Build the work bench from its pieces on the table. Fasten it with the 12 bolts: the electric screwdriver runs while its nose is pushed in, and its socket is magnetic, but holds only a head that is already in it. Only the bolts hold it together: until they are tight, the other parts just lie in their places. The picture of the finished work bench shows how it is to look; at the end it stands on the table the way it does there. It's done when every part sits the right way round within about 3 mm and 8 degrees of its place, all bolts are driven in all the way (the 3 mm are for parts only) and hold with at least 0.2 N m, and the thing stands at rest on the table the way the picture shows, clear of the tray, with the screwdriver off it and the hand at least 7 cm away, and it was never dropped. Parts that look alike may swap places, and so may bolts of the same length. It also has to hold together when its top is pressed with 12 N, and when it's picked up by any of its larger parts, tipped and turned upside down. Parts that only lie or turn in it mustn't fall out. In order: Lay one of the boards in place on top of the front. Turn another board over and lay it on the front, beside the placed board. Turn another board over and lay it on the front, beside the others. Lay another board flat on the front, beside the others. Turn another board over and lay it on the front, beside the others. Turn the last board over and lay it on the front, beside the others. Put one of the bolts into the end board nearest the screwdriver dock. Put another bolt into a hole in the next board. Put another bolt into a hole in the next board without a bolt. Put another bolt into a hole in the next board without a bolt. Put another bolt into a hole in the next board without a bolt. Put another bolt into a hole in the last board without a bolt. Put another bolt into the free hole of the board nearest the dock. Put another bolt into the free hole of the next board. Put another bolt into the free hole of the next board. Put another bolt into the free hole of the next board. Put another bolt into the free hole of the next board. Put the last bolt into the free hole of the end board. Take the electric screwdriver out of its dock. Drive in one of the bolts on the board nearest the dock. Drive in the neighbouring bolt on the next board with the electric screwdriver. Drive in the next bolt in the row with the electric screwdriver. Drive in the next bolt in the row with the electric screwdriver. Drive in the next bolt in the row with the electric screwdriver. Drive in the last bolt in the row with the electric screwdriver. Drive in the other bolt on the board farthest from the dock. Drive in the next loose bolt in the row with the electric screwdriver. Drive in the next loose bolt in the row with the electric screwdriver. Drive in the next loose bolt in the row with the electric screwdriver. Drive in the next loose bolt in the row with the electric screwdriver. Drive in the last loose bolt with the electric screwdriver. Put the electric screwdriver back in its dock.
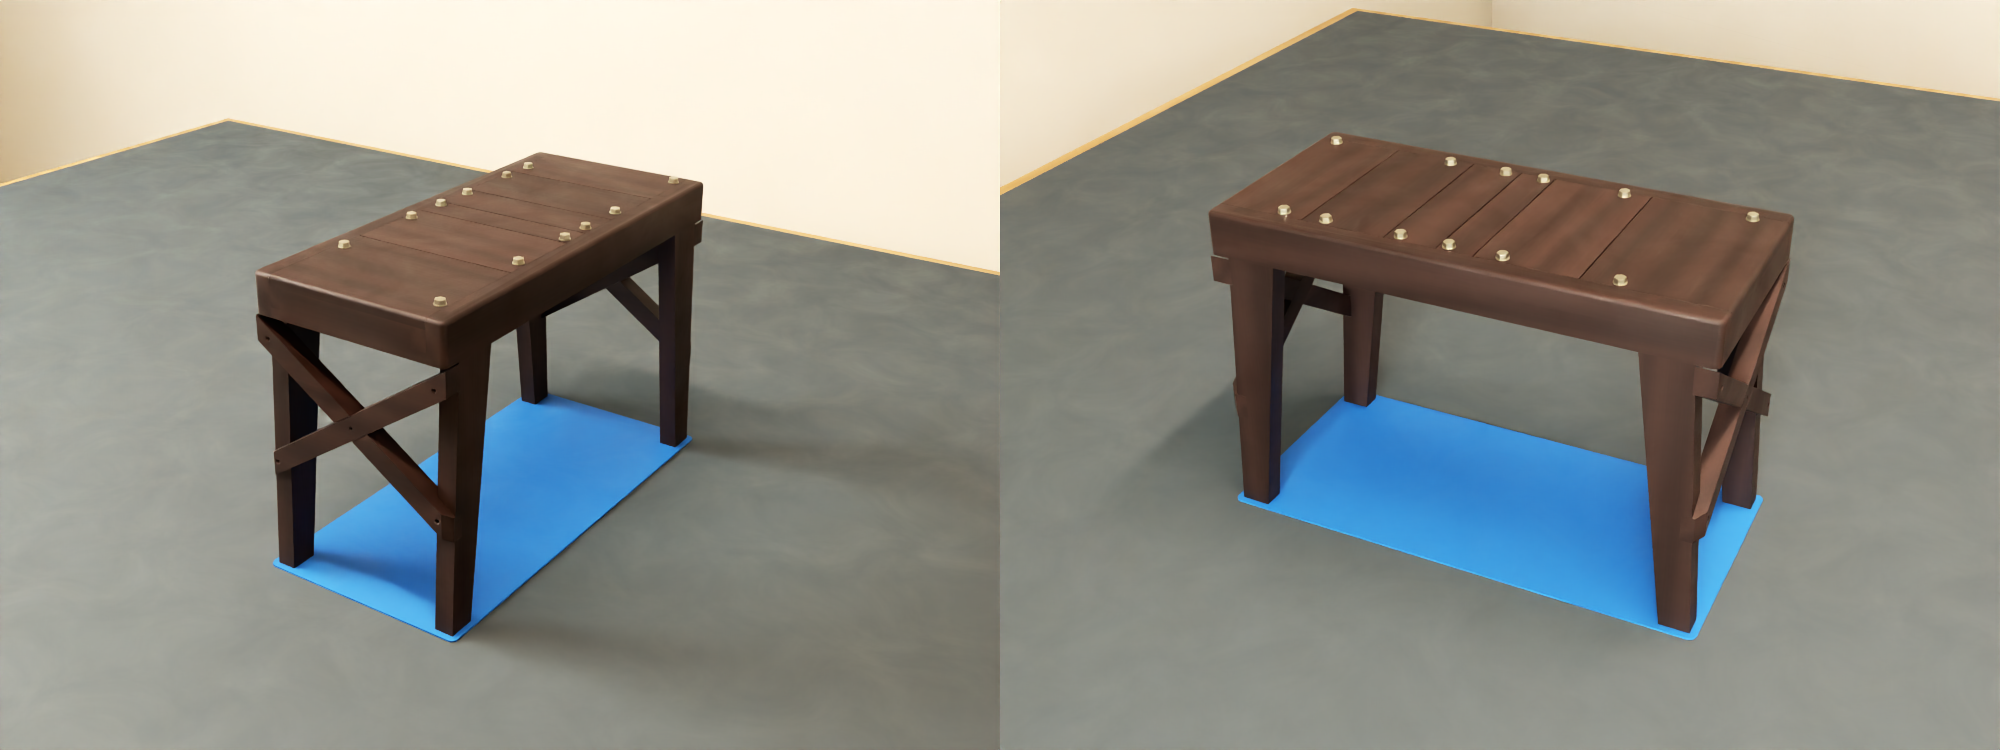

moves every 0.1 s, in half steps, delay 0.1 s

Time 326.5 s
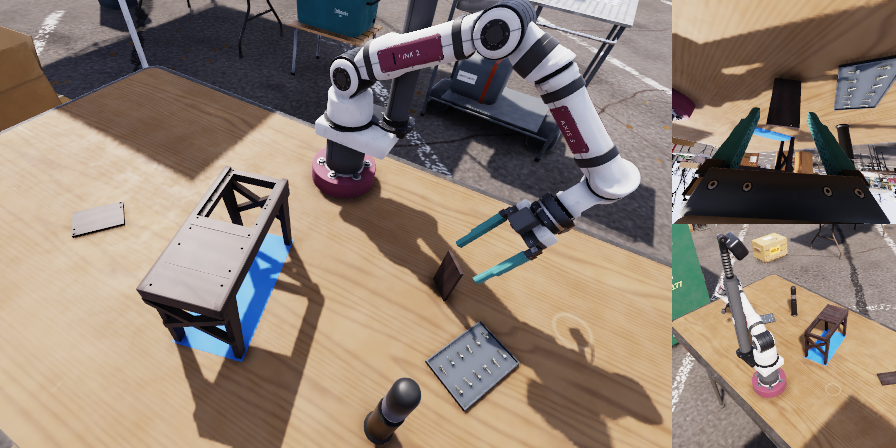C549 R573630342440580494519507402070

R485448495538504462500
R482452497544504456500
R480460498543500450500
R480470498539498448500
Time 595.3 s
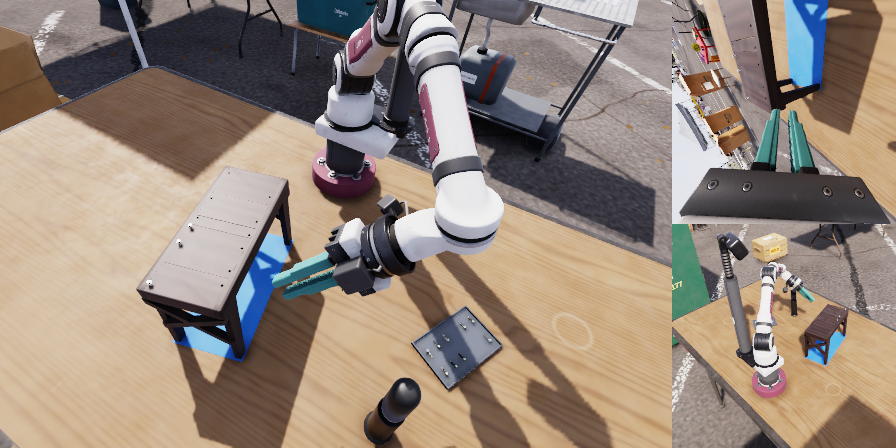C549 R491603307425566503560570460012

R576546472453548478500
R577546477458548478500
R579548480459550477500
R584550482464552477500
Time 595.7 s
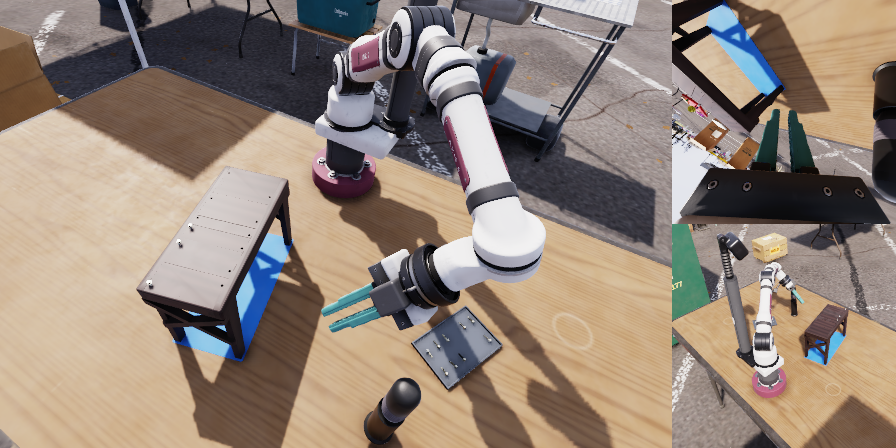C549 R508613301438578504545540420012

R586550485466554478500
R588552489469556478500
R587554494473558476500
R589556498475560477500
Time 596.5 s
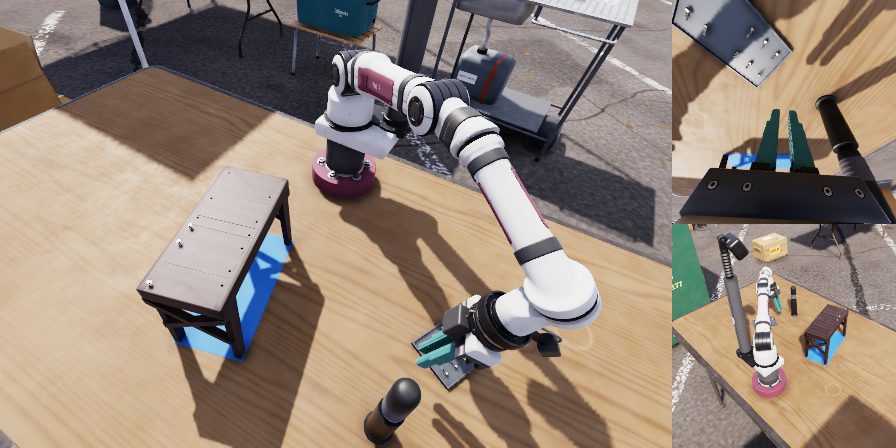C549 R547636297470595508466497406012

R577544506491560480500
R561538506495550482500
R540534505498534488500
R522528501499518494500
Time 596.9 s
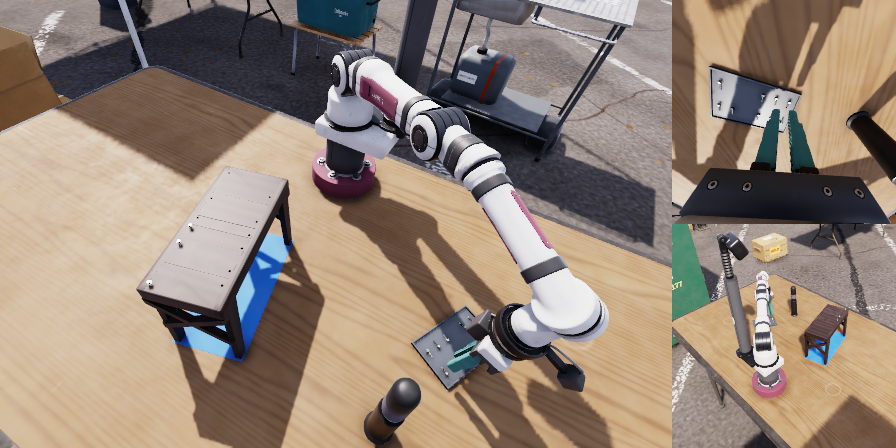C549 R564646299488599511426499432012

R509520499500508496500
R502512499
hold
R500500500
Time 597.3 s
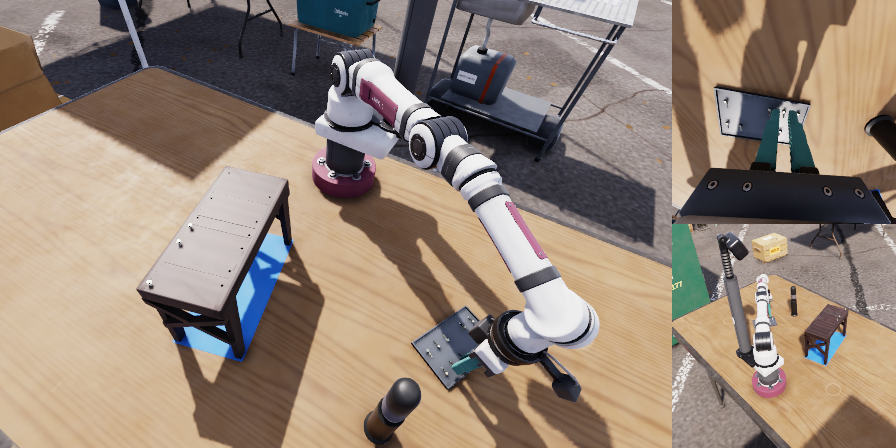C549 R566650299492599511422501437012

hold
hold
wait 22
R500504500500498500500
R498508501
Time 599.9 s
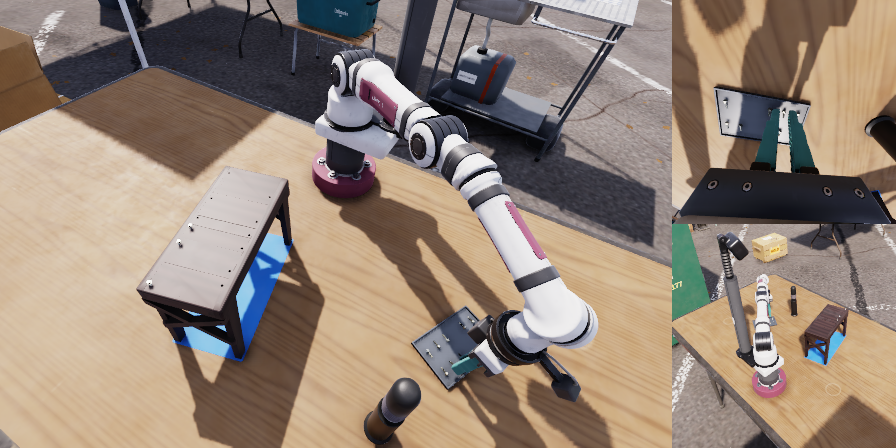C549 R566650299492599511423501437012

R498510501501498502500
R500512500
R501512502500498500500
R501510502
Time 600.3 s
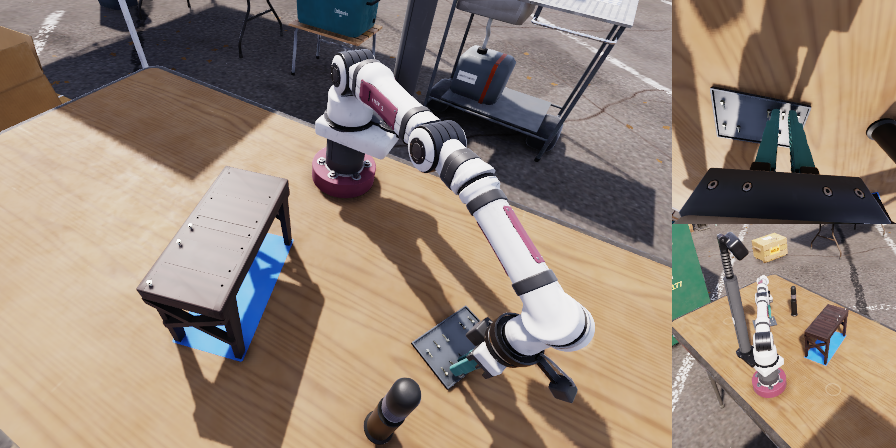C549 R566652299491599512424500436012

R502508499
R499508498
R499506498
hold
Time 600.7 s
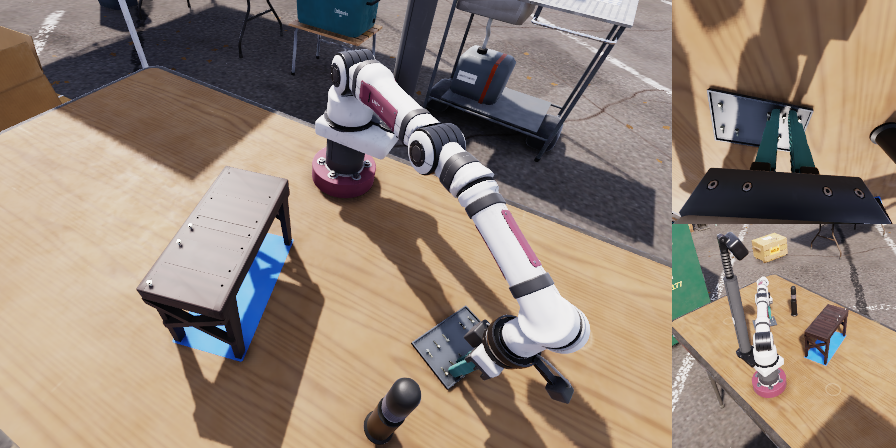C549 R566654299491599512424501435012

hold
R500502500500500500496
hold
R500502500500500500496
R500502500500500500497
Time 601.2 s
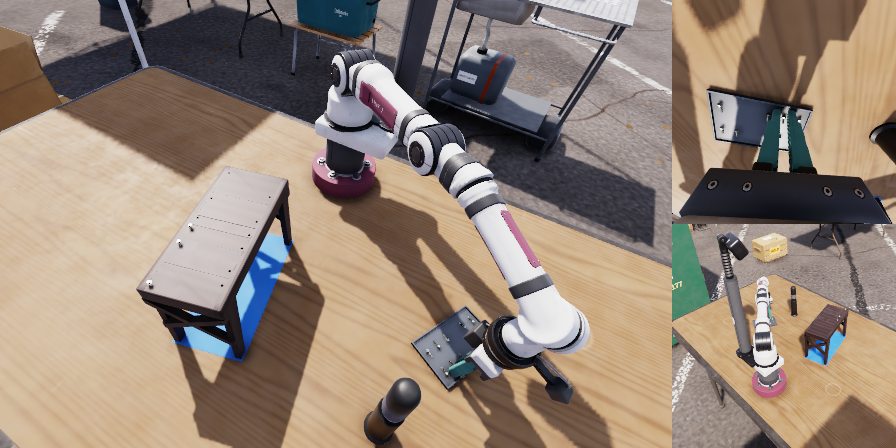C549 R566654299491599512424501435007

hold
hold
hold
hold
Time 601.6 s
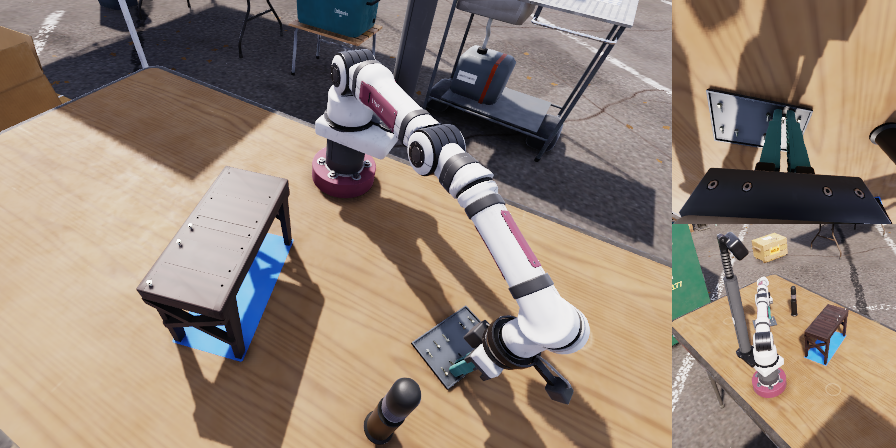C549 R566654299491599512424501435006

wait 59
R500500500500498500500
R498492501
R488478500499490503500
R476460498499478505500
R457446497501464509500
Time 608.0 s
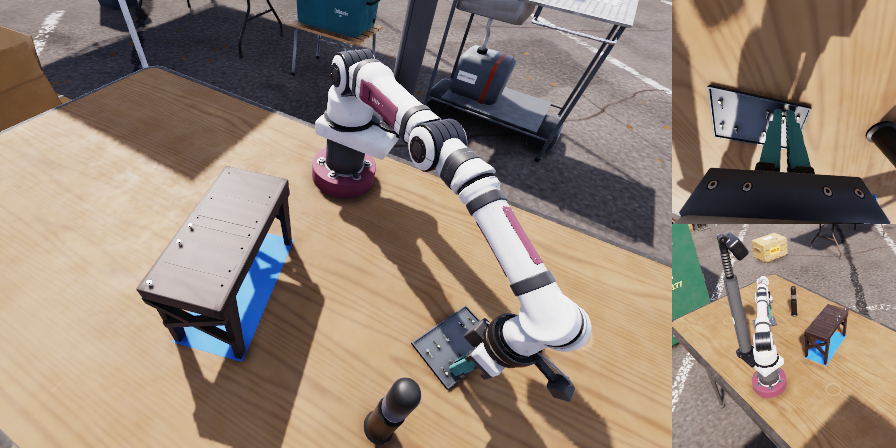C549 R564651299489599511428499431006

R434438497504450516500
R417434497508440518500
R409434499512436521500
R409438502513436523500
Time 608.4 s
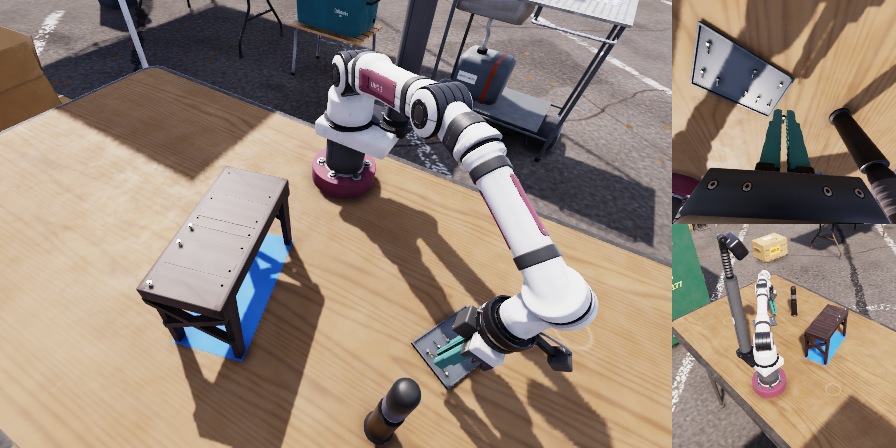C549 R552639298477597507455496411006

R410444503516440521500
R409446506520442523500
R407446507523442524500
R408446509527442524500
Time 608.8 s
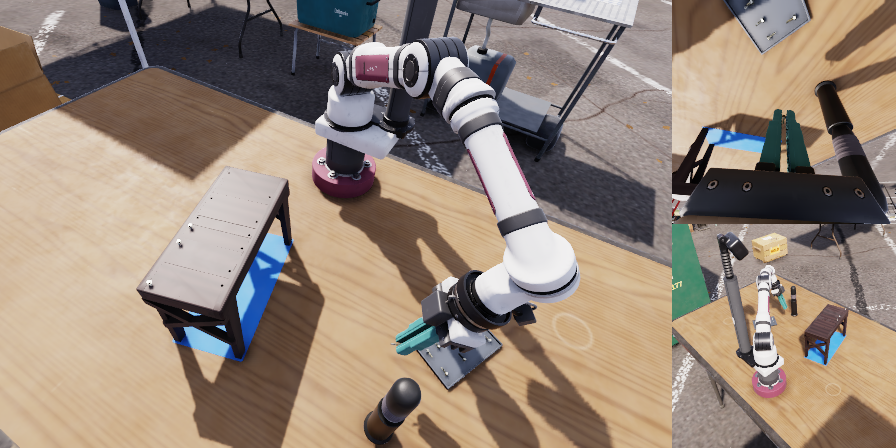C549 R532626299461592503500503400006

R410448512533444525500
R415450516535446524500
R417454520537446525500
R419458523539448524500
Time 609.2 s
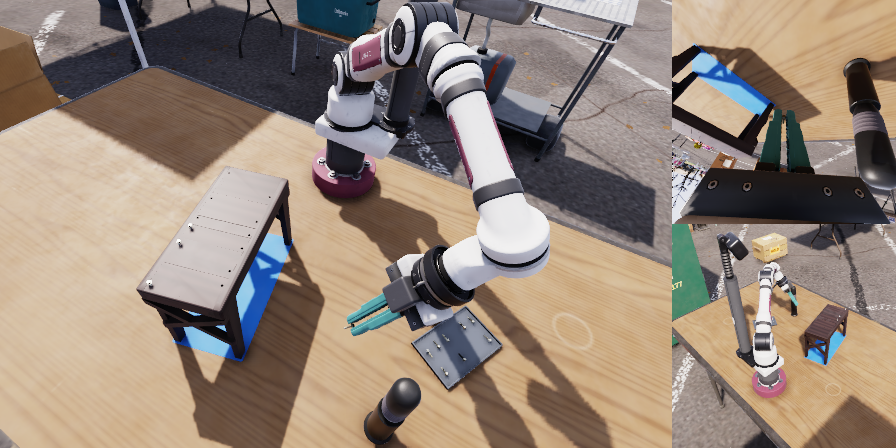C549 R513615302445584502539527412006

R423460526539454524500
R425460529542456522500
R426460531547456522500
R427464533549456521500
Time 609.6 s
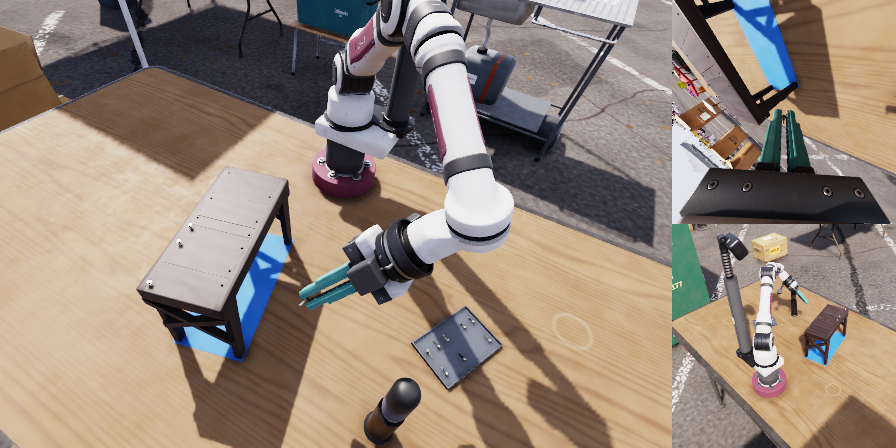C549 R494605308431572502561560449006

R429468534550458520500
R433470536551460521500
R440474537550464520500
R446476538553466516500
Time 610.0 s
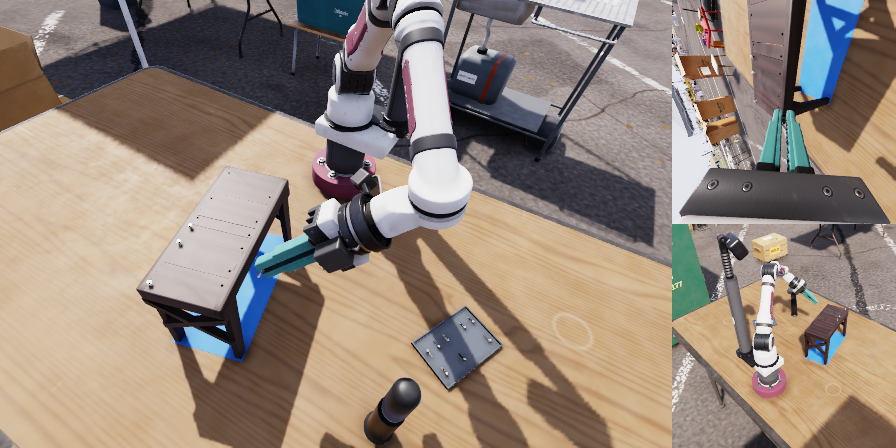C549 R481599315422562502562578490006

R447478537556468517500
R447482537558468517500
R449486541559468515500
R450488542561470514500
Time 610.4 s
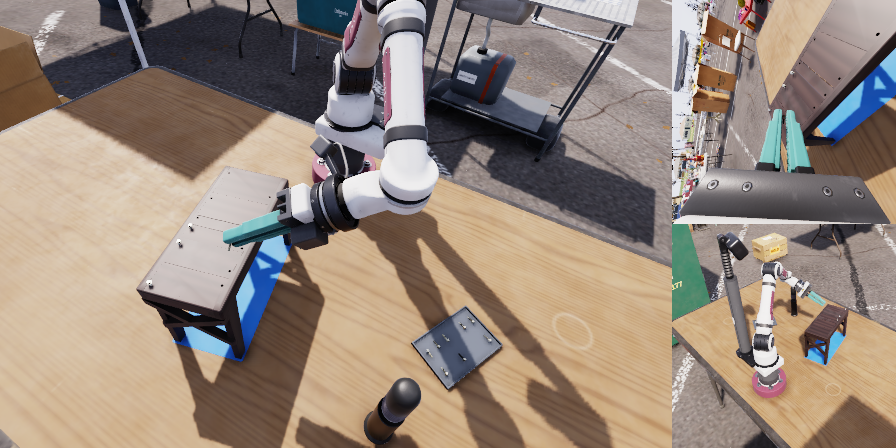C549 R469595323414551504549579537006

R452490541561472514500
R457492541560474512500
R462496538559476510500
R466504538561478509500
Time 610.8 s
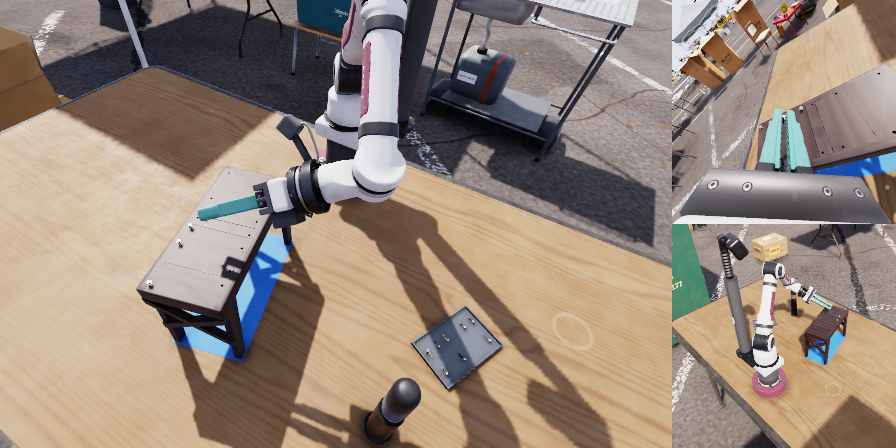C549 R458593333409540505527552581006

R471514537562478508500
R475522533559480506500
R479528524549484504500
R486530515534488503500
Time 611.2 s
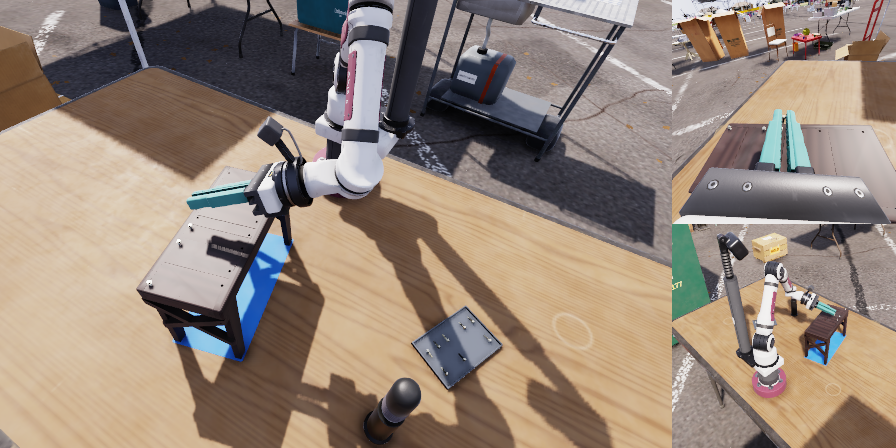C549 R452596340406533506510512599006

R493528508517494502500
R498522504507500500500
R498516501
R498510501
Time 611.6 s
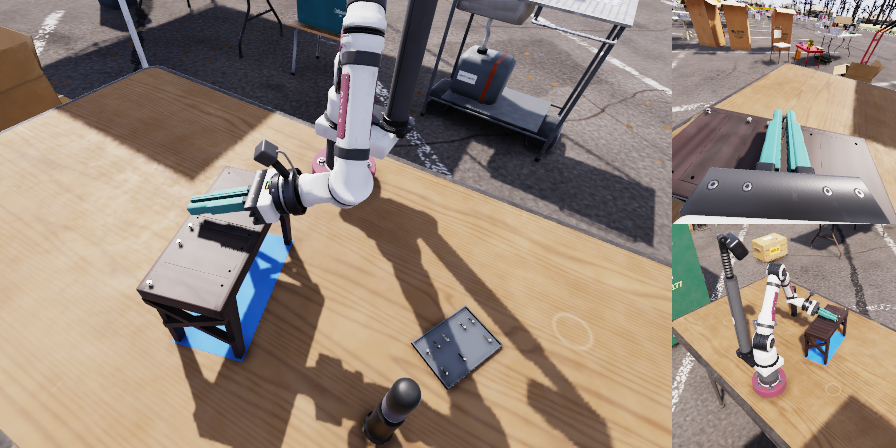C549 R450601342405531506506499600006

R500504500
hold
hold
hold
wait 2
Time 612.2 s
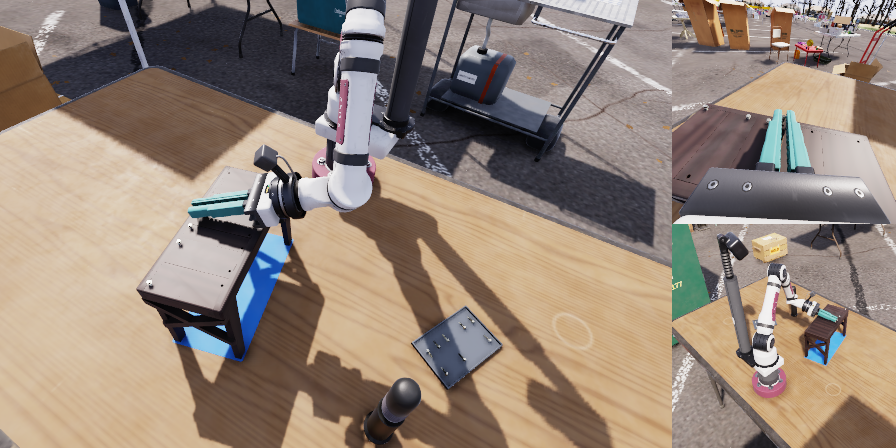C549 R450603342405531507507499600006

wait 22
R500502500
R502504499
R502504499500498500500
R500504500
R498504501
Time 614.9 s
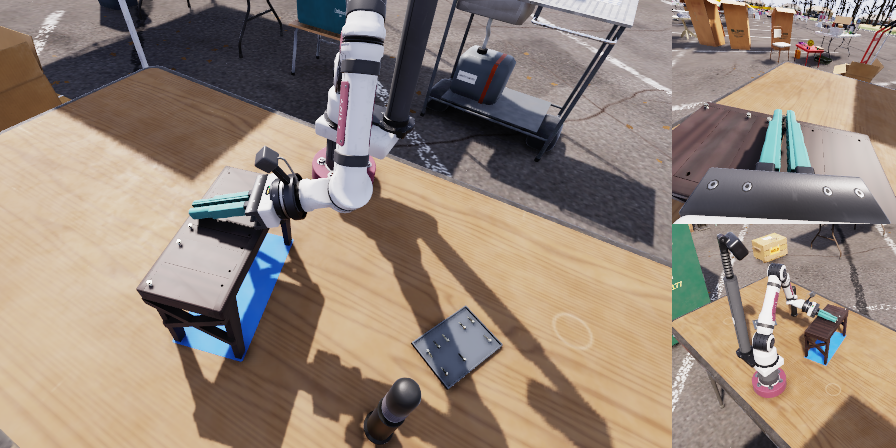C549 R450604342405531506506499600006

hold
R498502501
R500504500
hold
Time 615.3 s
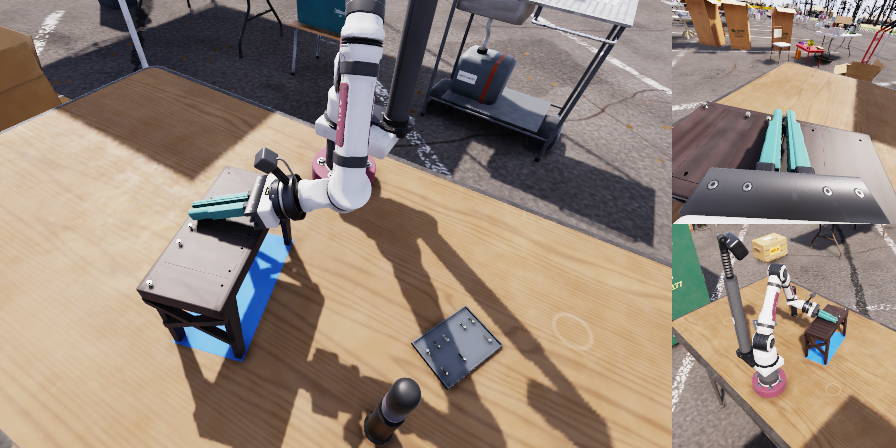C549 R450604342405531506506499600006

R500504500
hold
hold
hold
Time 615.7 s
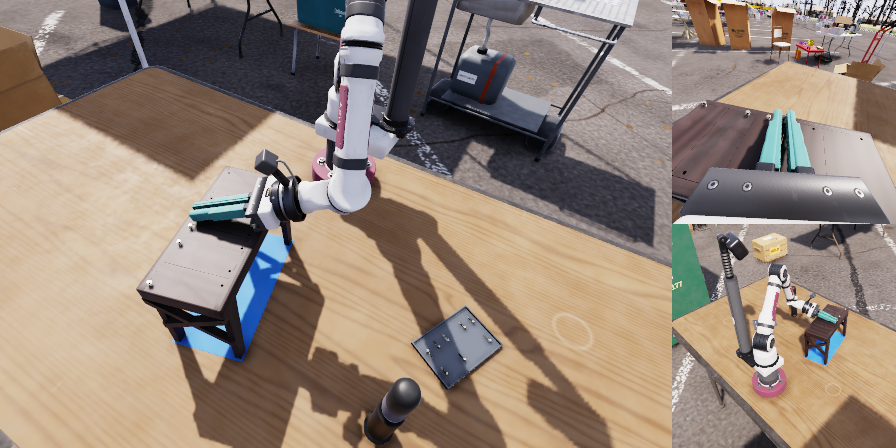C549 R450605342405531506506499600006

hold
hold
hold
hold
hold
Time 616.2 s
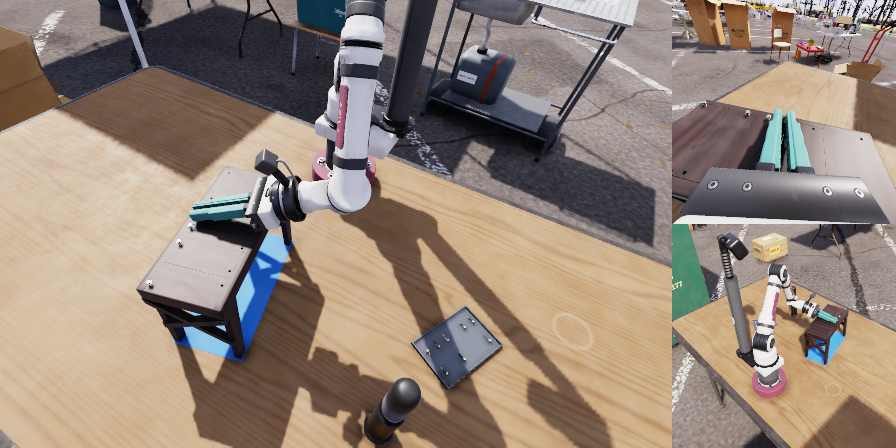C549 R450605342405531506506499600006

R500502500
R500504500
R502506499
R502506499500500500504
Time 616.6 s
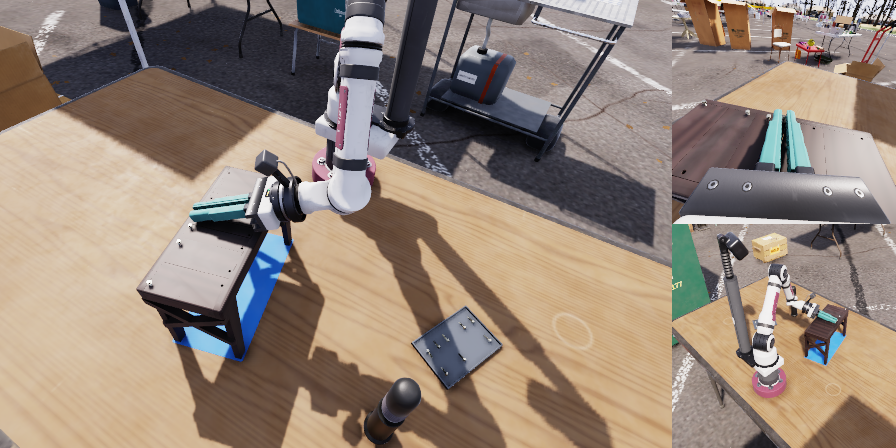C549 R450605342405531506506499600006

R500502500
hold
hold
hold
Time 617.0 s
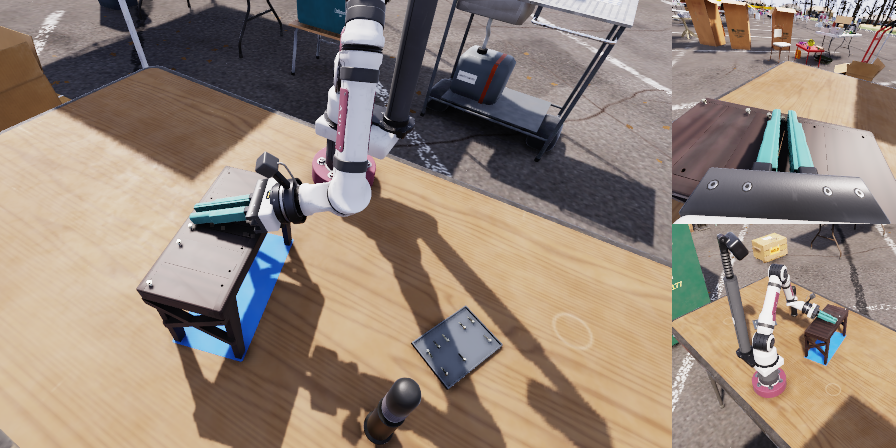C549 R450606342405531506506499600010

hold
hold
hold
hold
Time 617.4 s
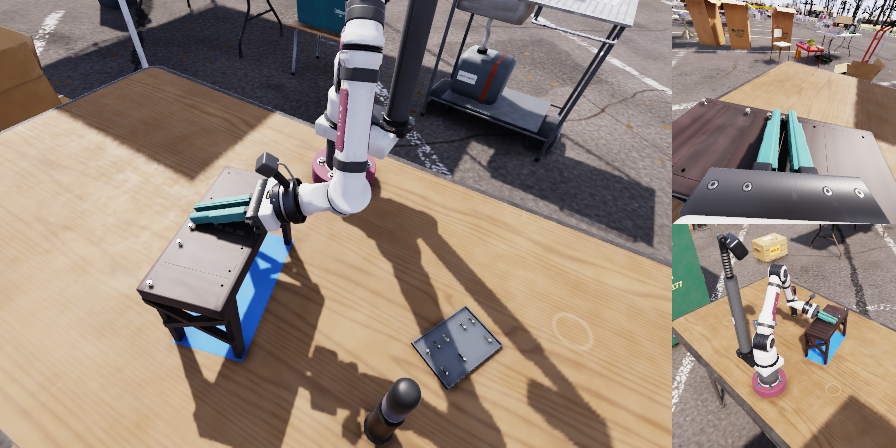C549 R450606342405531506506499600010

hold
hold
hold
hold
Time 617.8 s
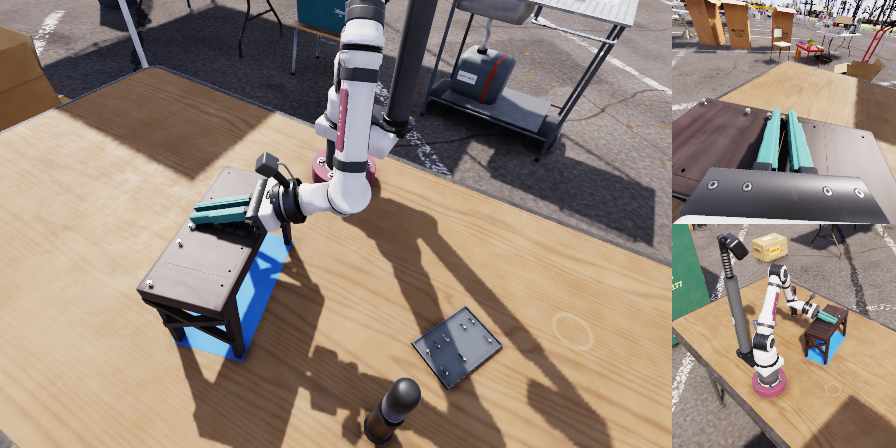C549 R450606342405531506506499600010

hold
hold
hold
hold
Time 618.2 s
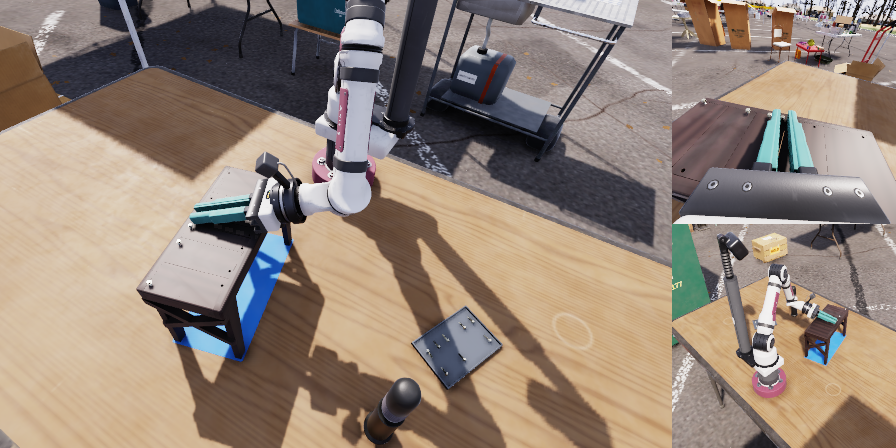C549 R450606342405531506506499600010

hold
hold
hold
hold
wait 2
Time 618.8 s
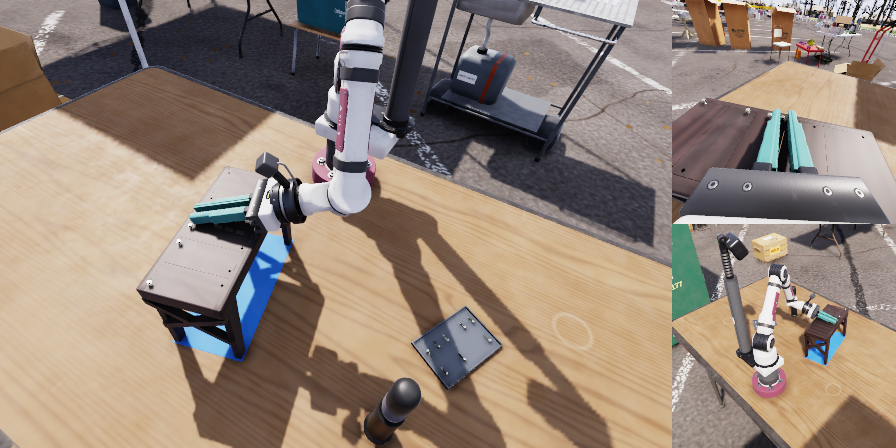C549 R450606342405531506506499600010

hold
hold
hold
hold
hold
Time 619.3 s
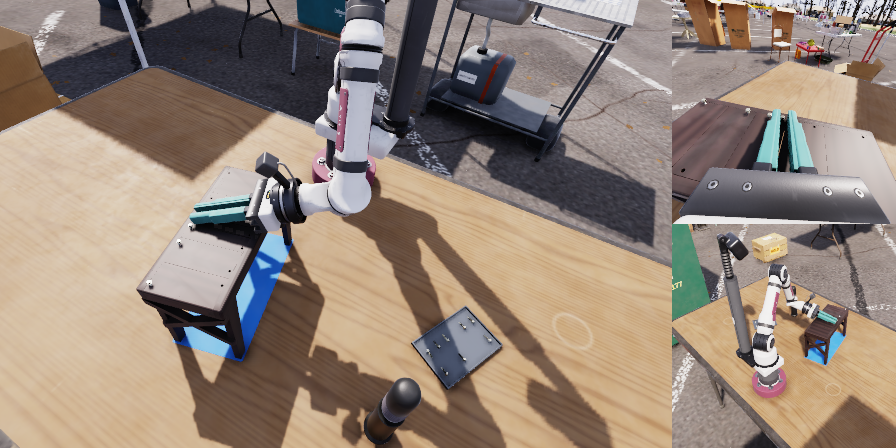C549 R450606342405531506506499600010

hold
hold
hold
hold
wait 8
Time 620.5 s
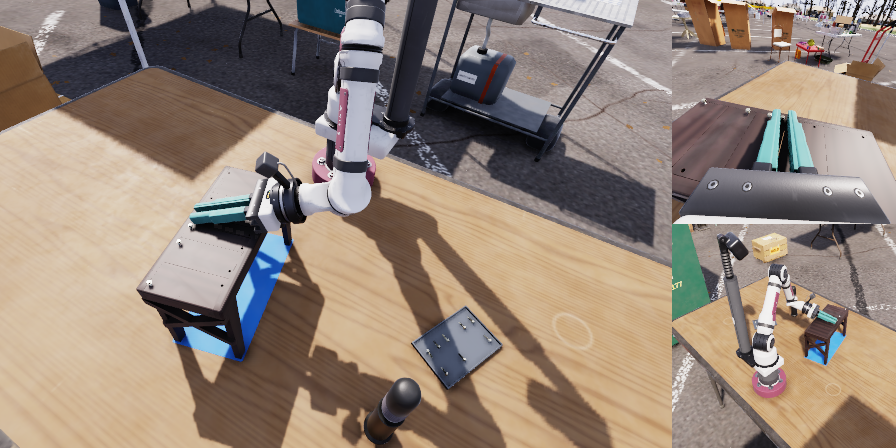C549 R450606342405531506506499600010

hold
hold
hold
hold
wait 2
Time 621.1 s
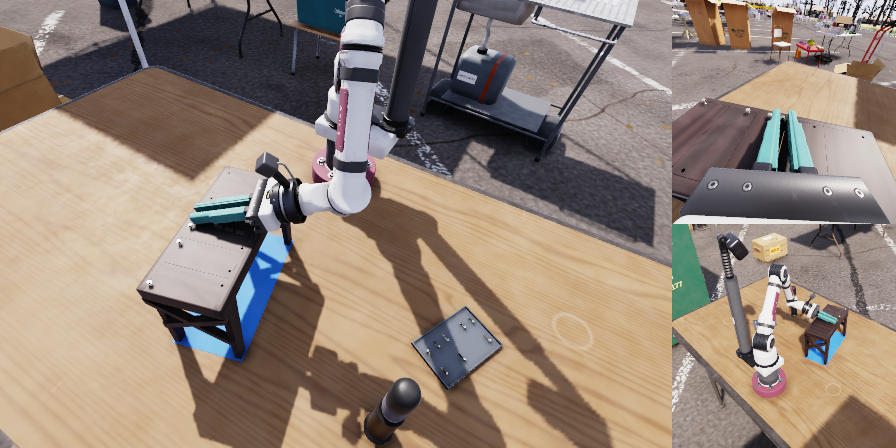C549 R450606342405531506506499600010

hold
hold
hold
hold
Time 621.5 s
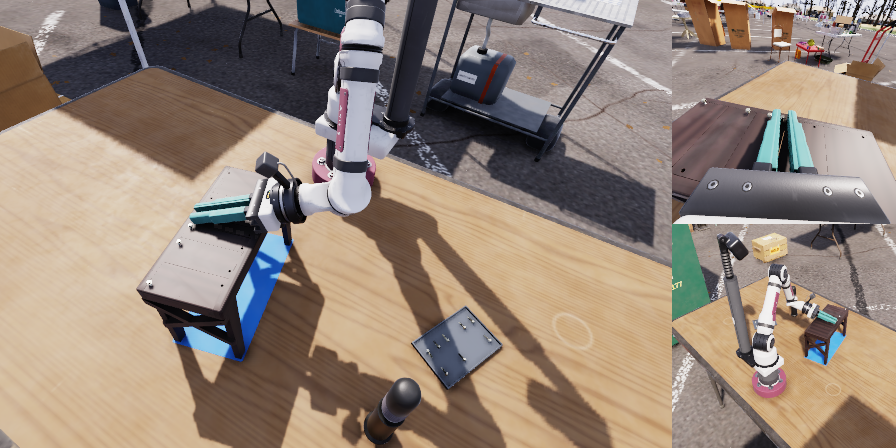C549 R450606342405531506506499600010

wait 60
R502498499
R506492499
R511480496490504499504
R516466491476508498500
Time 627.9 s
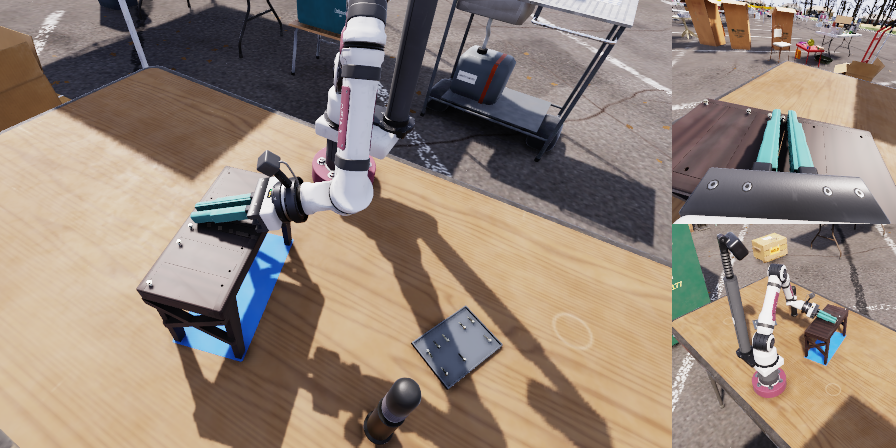C549 R451604342405531506506500600010

R520458486461512497500
R522456478447516496500
R525464474439520494500
R530474471437522490500
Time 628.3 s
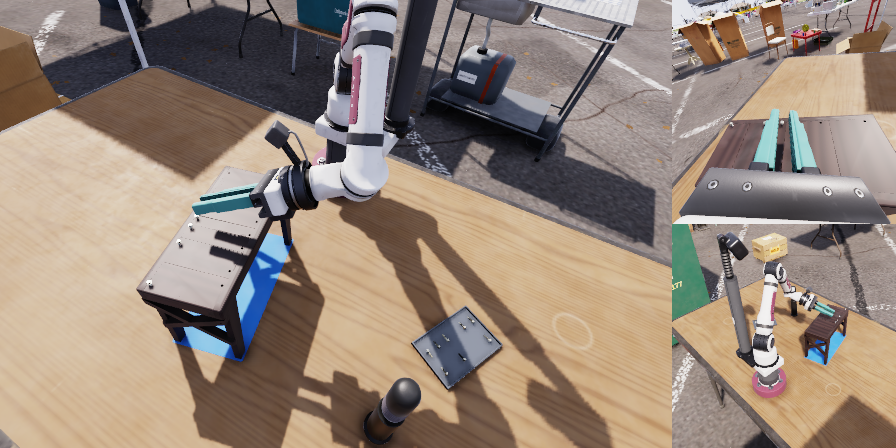C549 R456595337407537504519538591014

R535484468438524489500
R539494468438526489500
R541502467440526488503
R539506468444526486500
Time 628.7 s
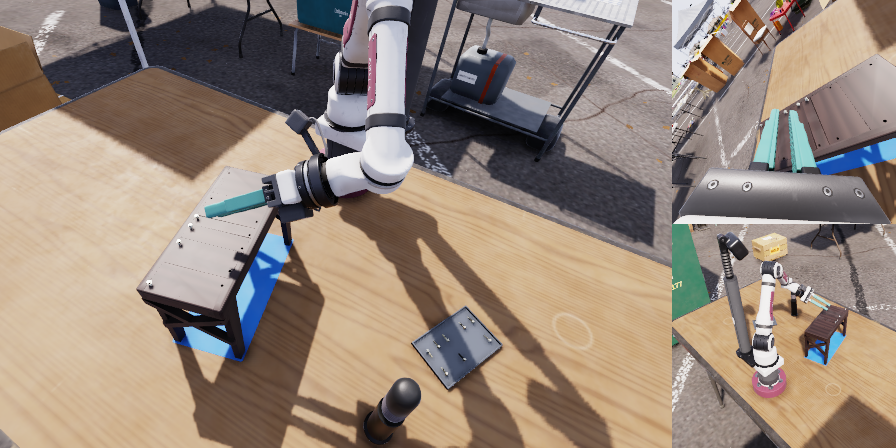C549 R464593331411545502536568563014

R541510467445526485500
R543514466444530483495
R548518468445534481500
R553522467445536481500
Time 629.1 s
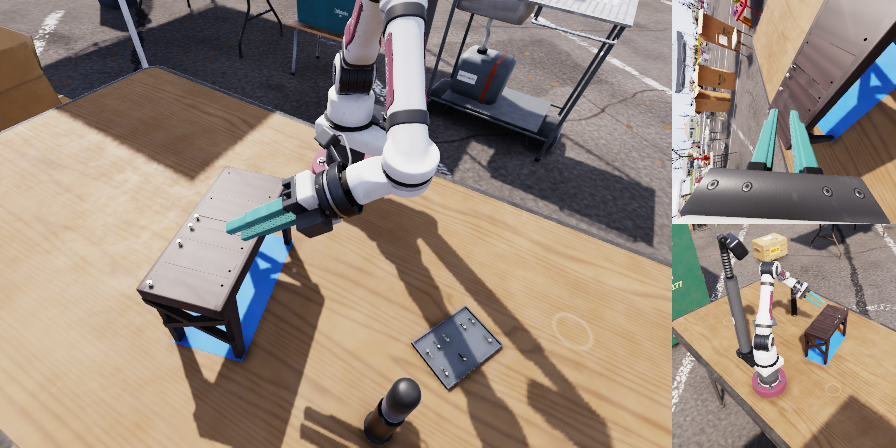C549 R475596323418557501557581514017

R556526465447536480504
R560532468449538479515
R562534471450542478500
R562536471453544478500
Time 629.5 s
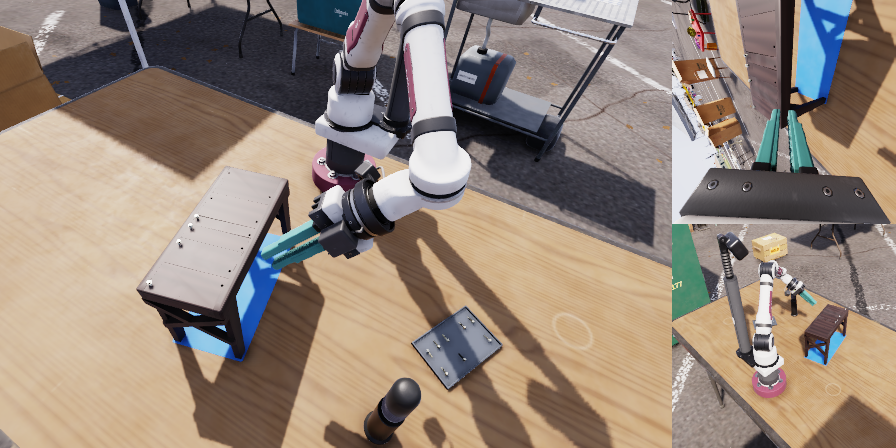C549 R488602316427569499564568465026

R563540473455546477493
R568542475457548476500
R571542475459548477500
R573544479462550478500
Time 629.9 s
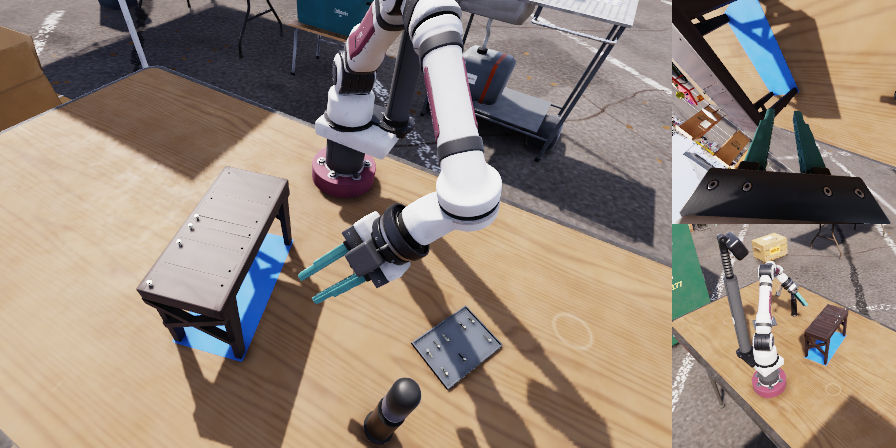C549 R501610311437578500555544428027

R573546483465554476500
R573548486467556475500
R572548489471556477500
R573550490474558478493
